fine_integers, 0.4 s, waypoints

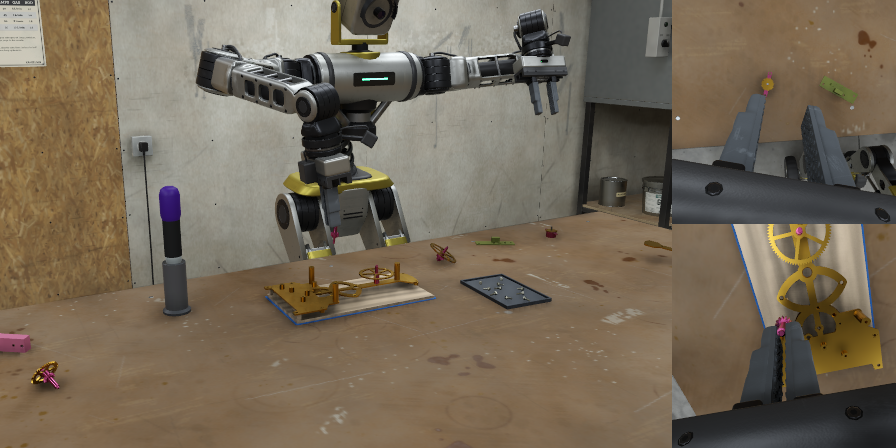R 525 -341 143, 0 14 -99, 100 -8 -2, 5. L 398 288 297, 41 -11 -91, -26 -97 0, 30. Base. Camera 1587 -911 450, -85 46 -25, 48 88 -1
52492,-34087,14293,-22307,-20555,-1386,510,39758,28818,29661,29858,-3983,6651,2967,0,0,0

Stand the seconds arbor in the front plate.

55245,-38377,10739,-24144,-18959,-1381,48,39763,28797,29623,29856,-3987,6645,2967,-3,8,4
